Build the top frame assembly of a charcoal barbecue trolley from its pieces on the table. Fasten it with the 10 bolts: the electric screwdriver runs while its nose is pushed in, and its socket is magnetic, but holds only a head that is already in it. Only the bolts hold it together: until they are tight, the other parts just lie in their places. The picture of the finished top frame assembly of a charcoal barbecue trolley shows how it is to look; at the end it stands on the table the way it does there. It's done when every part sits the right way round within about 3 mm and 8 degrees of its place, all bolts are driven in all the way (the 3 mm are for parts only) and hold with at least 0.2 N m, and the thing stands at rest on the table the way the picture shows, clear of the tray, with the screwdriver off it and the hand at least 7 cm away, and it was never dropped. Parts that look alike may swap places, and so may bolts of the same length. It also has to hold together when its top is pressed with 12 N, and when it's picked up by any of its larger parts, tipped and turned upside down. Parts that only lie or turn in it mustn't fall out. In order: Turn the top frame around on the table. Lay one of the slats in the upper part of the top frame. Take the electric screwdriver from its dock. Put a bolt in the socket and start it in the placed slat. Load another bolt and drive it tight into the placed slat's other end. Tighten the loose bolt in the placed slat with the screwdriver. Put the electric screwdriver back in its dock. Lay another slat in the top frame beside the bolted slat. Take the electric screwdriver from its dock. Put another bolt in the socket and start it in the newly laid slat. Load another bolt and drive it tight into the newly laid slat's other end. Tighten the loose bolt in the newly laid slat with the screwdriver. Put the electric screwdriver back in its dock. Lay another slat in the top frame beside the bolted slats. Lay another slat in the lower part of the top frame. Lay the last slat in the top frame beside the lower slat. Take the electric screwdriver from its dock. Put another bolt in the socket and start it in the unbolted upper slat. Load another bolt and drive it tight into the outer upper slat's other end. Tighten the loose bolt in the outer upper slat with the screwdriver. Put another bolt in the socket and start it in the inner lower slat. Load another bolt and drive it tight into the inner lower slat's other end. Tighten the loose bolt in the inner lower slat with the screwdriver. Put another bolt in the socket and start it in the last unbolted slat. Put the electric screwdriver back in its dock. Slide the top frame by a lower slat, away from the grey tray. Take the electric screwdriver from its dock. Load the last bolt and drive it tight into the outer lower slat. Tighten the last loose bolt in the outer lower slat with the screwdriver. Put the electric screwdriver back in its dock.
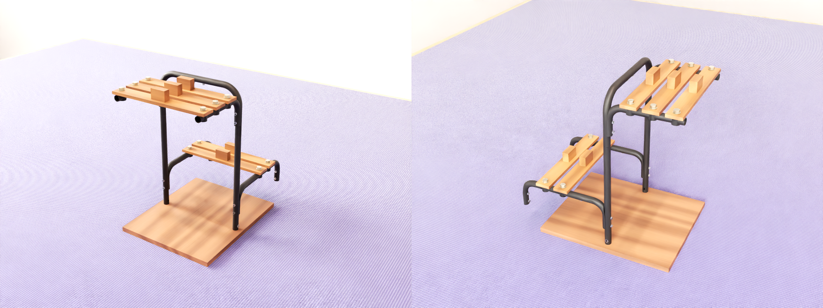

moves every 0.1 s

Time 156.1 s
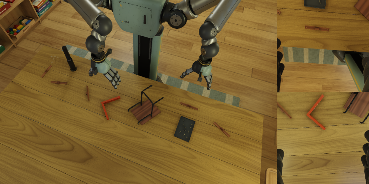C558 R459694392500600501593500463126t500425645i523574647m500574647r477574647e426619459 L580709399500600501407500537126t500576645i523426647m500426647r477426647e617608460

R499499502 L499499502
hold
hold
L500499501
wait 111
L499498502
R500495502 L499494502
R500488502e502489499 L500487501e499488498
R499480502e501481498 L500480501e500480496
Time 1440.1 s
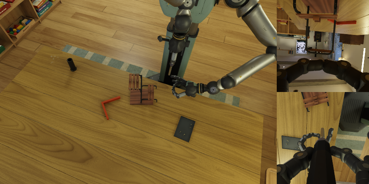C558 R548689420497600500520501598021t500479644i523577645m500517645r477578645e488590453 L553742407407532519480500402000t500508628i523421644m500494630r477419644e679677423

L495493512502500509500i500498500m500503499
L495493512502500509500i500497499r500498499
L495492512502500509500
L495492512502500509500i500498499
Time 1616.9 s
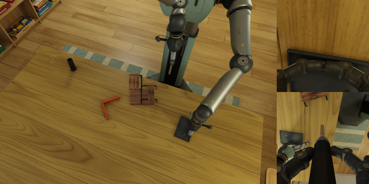C558 R548689422505600498519501598022t500479644i523577645m500518645r477578645e481593454 L584784360504599511463512408000t500510626i523405635m500493628r477404635e623671397

Lt500499501i500507505m500502500r500507505
Li500506504r500507505
Li500503502r500504503
Li500504502r500504502
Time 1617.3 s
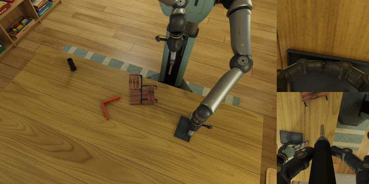C558 R548689422505600498519501598022t500479644i523577645m500518645r477578645e481593454 L584784360504599511463511408000t500510626i523411640m500494628r477412640e623671397

Lm500502499r500501501
Li500504502
Li500504502r500501500
Li500505502r500499499
hold
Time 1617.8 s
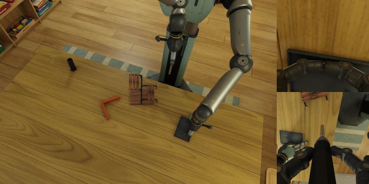C558 R548689422505600498519501598022t500479644i523577645m500518645r477578645e481593454 L584784360504599511463512408000t500510626i523416642m500494628r477414642e623671397

Li500504502
hold
hold
hold
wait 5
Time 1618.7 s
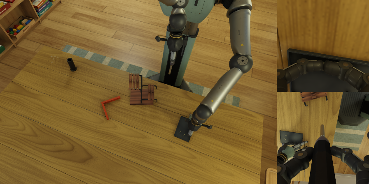C558 R548689422505600498519501598022t500479644i523577645m500518645r477578645e481593454 L584784360504599511463512408000t500510626i523417642m500494628r477414642e623671397

L502503504
L502501504t500499502
L502496504m500503499
L502491503500499500500
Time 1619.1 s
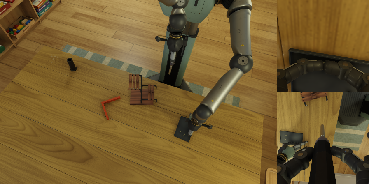C558 R548689422505600498519501598022t500479644i523577645m500518645r477578645e481593454 L585783360505599512463513408000t500509627i523419643m500494628r477414642e624671397

L502486502498497500500t500498500
L501482502497495501500m500503499
L500481502495492501500t500497499
L500482502493490502500
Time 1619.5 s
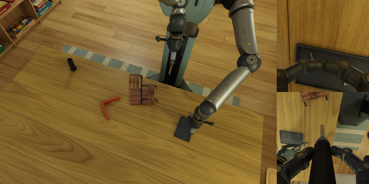C558 R548689422505600498519501598022t500479644i523577645m500518645r477578645e481593454 L585777360503600507470508405000t500509628i523419644m500494629r477414642e632668396

L500486502494490502500
L500491502496492502500m500504498
L499495502497496501500
hold
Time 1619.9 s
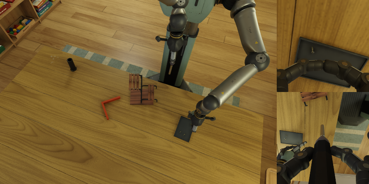C558 R548689422505600498519501598022t500479644i523577645m500518645r477578645e481593454 L585773361500600500480500402000t500509628i523419644m500494629r477414642e639667396

L500498501500500500500
Lt500497498
Rt500519492
hold
hold
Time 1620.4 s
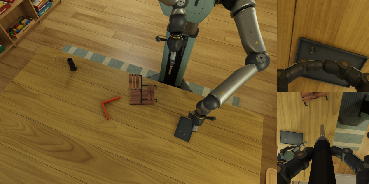C558 R548689422505600498519501598022t500479644i523577645m500518645r477578645e481593454 L585773361500600500481500402000t500509628i523419644m500494629r477414642e639666396

hold
hold
Lm500504499
hold
hold
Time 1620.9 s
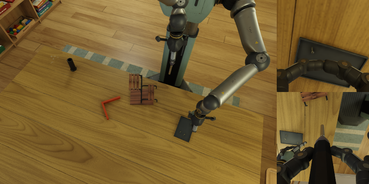C558 R548689422505600498519501598022t500479644i523577645m500518645r477578645e481593454 L585773361500600500480500402000t500509628i523419644m500494630r477414642e639666396

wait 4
L499499502
L499499503500500501500
L498497504500500502500
L497495506501500504500
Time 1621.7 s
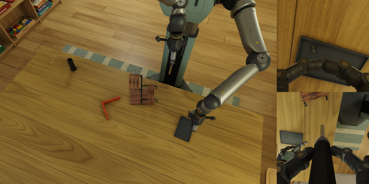C558 R548689422505600498519501598022t500479644i523577645m500518645r477578645e481593454 L585772361498600501480500402000t500509628i523419644m500494630r477414642e640667396

L495494508501500505500
L495493510501500507500
L494492512501500508500
L494492513502500509500
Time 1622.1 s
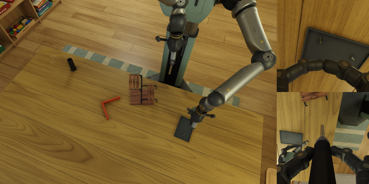C558 R548689422505600498519501598022t500479644i523577645m500518645r477578645e481593454 L582770366487599502480500402000t500509628i523419644m500494630r477414642e647666398

L493491513502500509500t500496498
L493491513502500509500
L493491512502500509500m500503498
L494491512502500509500
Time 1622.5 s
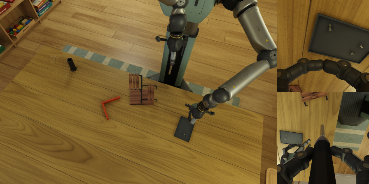C558 R548689422505600498519501598022t500479644i523577645m500518645r477578645e481593454 L579766370475597505480500402000t500508628i523419644m500494630r477414642e655666401

L493490512502500509500
L493491513502500509500
L494492514502500509500
L493491512502500509500
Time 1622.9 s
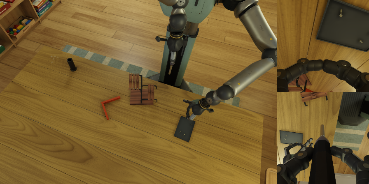C558 R548689422505600498519501598022t500479644i523577645m500518645r477578645e481593454 L576763375462592508481500402000t500508628i523419644m500494630r477414642e661666404

L493492512502500509500
L493493513501500509500
L493492513501500509500
L494492512502500509500t500497497
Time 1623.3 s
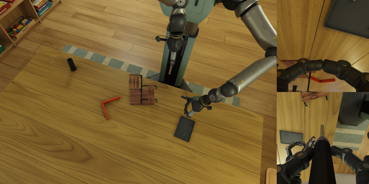C558 R548689422505600498519501598022t500479644i523577645m500518645r477578645e481593454 L573759380450586510481500402000t500508628i523419644m500494630r477414642e667667407

L493492512502500509500
L493492512502500509500
L493491512502500509500m500503499
L493491513502500509500
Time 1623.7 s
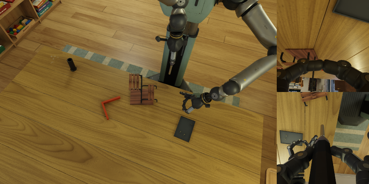C558 R548689422505600498519501598022t500479644i523577645m500518645r477578645e480593454 L569756385439578512481501402000t500508628i523419644m500494630r477414642e672668410

L493491513501500509500
L493491513501500509500
L494492512502500509500
L493492513502500509500
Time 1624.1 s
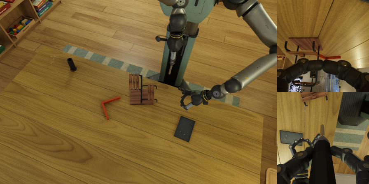C558 R548689422505600498519501598022t500479644i523577645m500518645r477578645e480593454 L566753390429569514481500402000t500508628i523419644m500494630r477414642e676668414

L493492513502500509500
L493492512502500509500
L493492513502500509500
L492492513501500509500
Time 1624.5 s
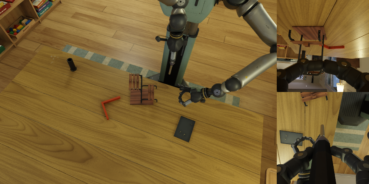C558 R548689422505600498519501598022t500479644i523577645m500518645r477578645e480593454 L563749395421559516481501402000t500508628i523419644m500494630r477414642e678669417

L492492513501500510500
L493492513502500509500e502502503
L493492512502500509500
L493493511501500509500
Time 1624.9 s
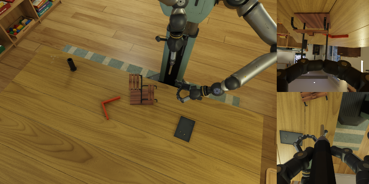C558 R548689422505600498519501598022t500479644i523577645m500518645r477578645e480593454 L560746400414547517480501402000t500508628i523419644m500494630r477414642e680671419

L493493513502500509500
L493492513502500509500
L493492512502500509500
L493491513501500509500
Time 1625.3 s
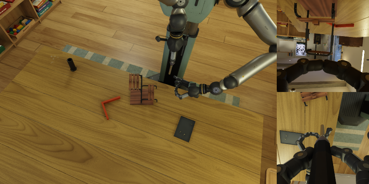C558 R548689422505600498519501598022t500479644i523577645m500518645r477578645e480593454 L557743405408535519480501402000t500508628i523419644m500494630r477414642e681673421

L492491512501500509500
L492493513502500509500
L493493513502500509500
L493492513502500509500
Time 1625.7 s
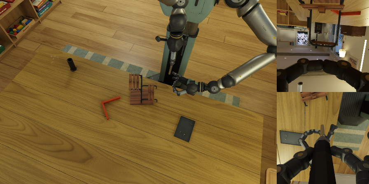C558 R548689422505600498519501598022t500479644i523577645m500518645r477578645e480593454 L553739410404522519480501402000t500508628i523419644m500494630r477414642e681676424

L493492513502500509500
L493492513501500509500
L493493513501500509500
L492493513502500508500
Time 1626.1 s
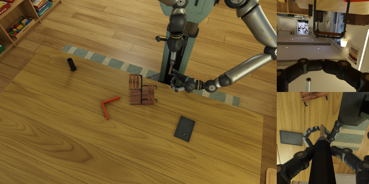C558 R548689422505600498519501598022t500479644i523577645m500518645r477578645e481593454 L550736415402509520480500402000t500508628i523419644m500494630r477414642e680680426

L493494512502500507500
L494495509501500506500
L495496507500500505500
L495496505
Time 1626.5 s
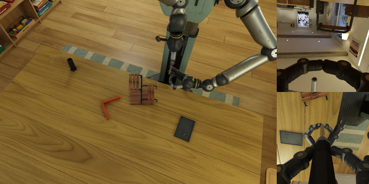C558 R548689422505600498519501598022t500479644i523577645m500518645r477578645e481593454 L548734418402500520480500402000t500508628i523419644m500494630r477414642e678684428

L497498504500500501500
L498499503
hold
L499499501
L499499501
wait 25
Rm500469484
hold
hold
hold
hold
hold
hold
hold
hold
hold
hold
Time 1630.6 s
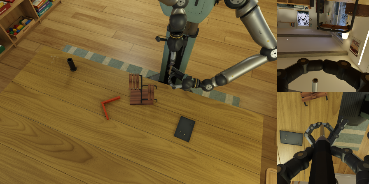C558 R548689422505600498519501598022t500479644i523577645m500518645r477578645e481593454 L547734419402500520480500402000t500508628i523419644m500494630r477414642e678685428

R499502500500501500500
R499507498500503500500
R500511496500505500500
R500512496500506500500e505506494
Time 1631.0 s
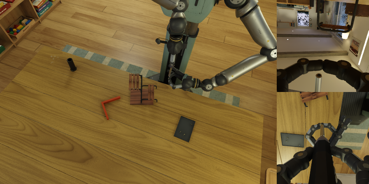C558 R548693420505600498525500597022t500479644i523577645m500518645r477578645e481595452 L547734419402500520480500402000t500508628i523419644m500494630r477414642e678685428

R499508498500504500500
R499504500499502500500
R499502501
R498502502
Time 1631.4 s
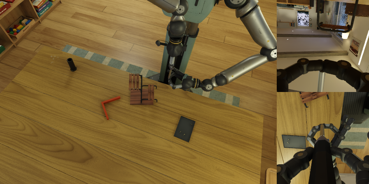C558 R548696419505600498527501596022t500479644i523577645m500518645r477578645e482596451 L547734419402500520480500402000t500508628i523419644m500494630r477414642e678685428

R499501501
R499501501
R499501501
R499501501
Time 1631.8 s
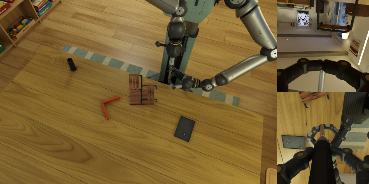C558 R548697419505600498527501596022t500479644i523577645m500518645r477578645e482597451 L547734419402500520480500402000t500508628i523419644m500494630r477414642e678685428

hold
R499499502t500519493
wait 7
Rt500520492
hold
hold
hold
hold
hold
hold
R500500501
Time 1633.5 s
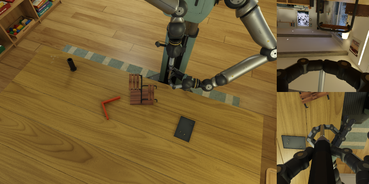C558 R548697419505600498527501596022t500478644i523577645m500518645r477578645e482597451 L547734419402500520480500402000t500508628i523419644m500494630r477414642e678685428

hold
hold
R499499501
hold
L499498502
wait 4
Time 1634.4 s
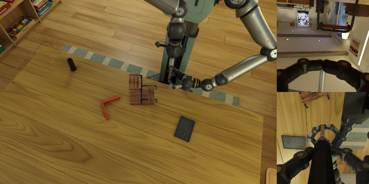C558 R548697419505600498527500596022t500478644i523577645m500518645r477578645e482597451 L547734419402500520480500402000t500508628i523419644m500494630r477414642e678685428

R500499502500500500500
hold
Rm500470484
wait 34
R499497502
R499495502
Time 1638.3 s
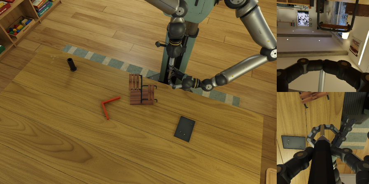C558 R548697419505600498527501596022t500478644i523577645m500518645r477578645e482597451 L547733419402500520480500402000t500508628i523419644m500494630r477413641e678685428

R500493502
R500489503
R499484506
R499483508 Lt500498500m500504498
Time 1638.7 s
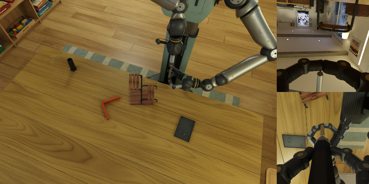C558 R548692420505600498528501596022t500478644i523577645m500518645r477578645e481595452 L547733419402500520480500402000t500507627i523419644m500495629r477413641e678685428

R499485509 Lt500498500m500504498r500497498
R499490507
R500502499
R500505497
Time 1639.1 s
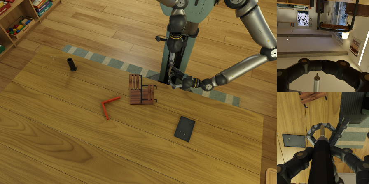C558 R548691421505600498527501596022t500478644i523577645m500518645r477578645e481593454 L547733419402500520480500402000t500507627i523419644m500495630r477412641e678685428

Lm500504498
hold
hold
hold
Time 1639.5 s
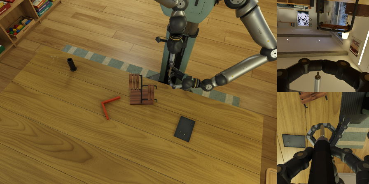C558 R548691421505600498527501596022t500478644i523577645m500518645r477578645e481594453 L547733419402500520480500402000t500507628i523419644m500496630r477412641e678685428

Lt500498499
hold
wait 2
R500497503
R500495504
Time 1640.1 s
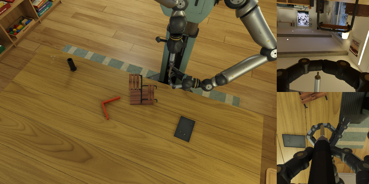C558 R548691421505600498527500596022t500478644i523577645m500518645r477578645e481594453 L547733419402500520480500402000t500507628i523419644m500496630r477412641e678685428

R499493504
R499493504
R500495503
hold
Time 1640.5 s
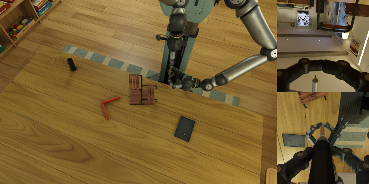C558 R548689422505600498527501596022t500478644i523577645m500518645r477578645e480593454 L547733419402500520480500402000t500507628i523419644m500496630r477412641e678685428

hold
hold
hold
hold
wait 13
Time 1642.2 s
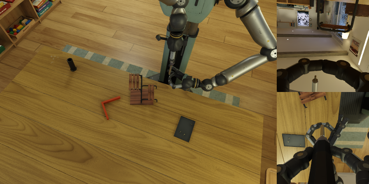C558 R548689422505600498527501596022t500478644i523577645m500518645r477578645e481593454 L547733419402500520480500402000t500507628i523419644m500496630r477412641e678685428

hold
hold
hold
hold
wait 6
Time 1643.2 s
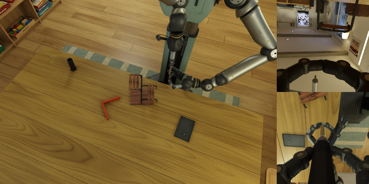C558 R548689422505600498527501596022t500478644i523577645m500518645r477578645e481593454 L547733419402500520480500402000t500507628i523419644m500496630r477412641e678685428

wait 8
L500499501
R494498503 L502502498499500497500
R489498504 L506505493498500493500t500499500m500503498
R481501502500499500500 L511511485497501487500t500498500i500499500m500504498r500497498
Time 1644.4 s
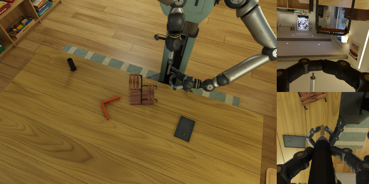C558 R546689422505600498527501596022t500478644i523577645m500518645r477578645e479593455 L549735417402505520480500402000t500507628i523419644m500496630r477412641e679683427

R475507500500498500500 L515516477496501480500
R472517495500496500500 L520521471496501475500t500499499i500495497m500502498r500496497
R473526490500494500500 L523522469495501472500t500501500i500488492m500500499r500496497
R475533484500493500500e491519495 L525523467494501471500t500505501i500485490m500495500r500490492
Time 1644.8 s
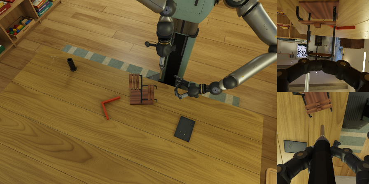C558 R534698418505600499520500598022t500478644i523577645m500518645r477578645e472597456 L559746403412543519479501402000t500507628i523411639m500495630r477409639e680673421

R477538481500492499500 L524523467494501470500t500502501i500484489m500497501
R479540481499492499500 L523524468495501470500t500504501i500489492m500495501
R480539482499492500500e499523490 L521525468495502471500t500502500m500498500
R481536484499492500500 L521526468495502470500t500503500m500497500
